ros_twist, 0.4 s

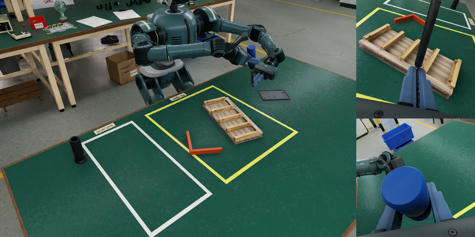R 569 28 1040, 25 89 -39, 94 -32 -14, 35. L 558 73 893, 8 -90 -42, -100 -9 0, 2. Base. Camera 1223 -915 1535, -63 49 -60, 62 78 -1

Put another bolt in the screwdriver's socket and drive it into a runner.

right_twist: {linear: {x: 0.003, y: 0.001, z: -0.001}, angular: {x: 0.00, y: 0.00, z: 0.00}}
right_gripper: {position: 0.001}
left_twist: {linear: {x: 0.000, y: 0.000, z: 0.000}, angular: {x: 0.00, y: 0.00, z: 0.00}}
left_gripper: {position: 0.000}
cmd_vel: {linear: {x: 0.000, y: 0.000}, angular: {z: 0.000}}
